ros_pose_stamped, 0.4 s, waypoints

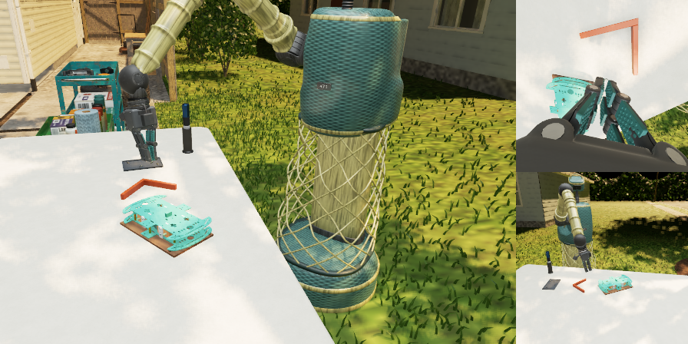R 871 -270 151, 4 20 -98, -98 20 0, 6. Base. Camera 1633 642 599, -77 -50 -40, -56 83 3
pose: {position: {x: 0.8707, y: -0.2697, z: 0.1514}, orientation: {x: -0.628, y: 0.772, z: 0.067, w: 0.081}}
gripper: {position: 0.0063}
base: {forward: 0.0000, left: 0.0000, turn_left: 0.000}

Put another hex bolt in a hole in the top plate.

pose: {position: {x: 0.9281, y: -0.1411, z: 0.1524}, orientation: {x: -0.672, y: 0.740, z: -0.018, w: -0.019}}
gripper: {position: 0.0000}
